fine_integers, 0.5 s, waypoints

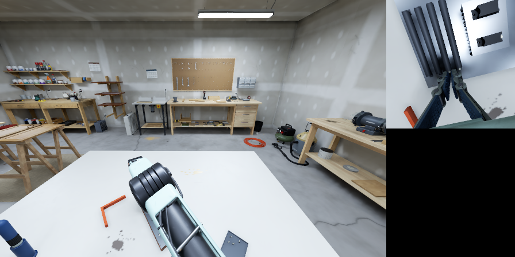R 542 411 39, 2 -1 -100, -78 -63 -1, 6. Base. Camera 13 135 719, 93 0 -37, 0 -100 0
54151,41112,3869,-28336,13535,-372,602,0,0,0

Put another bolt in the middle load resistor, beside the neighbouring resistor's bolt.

54132,41095,3590,-28339,13536,-375,520,0,0,0
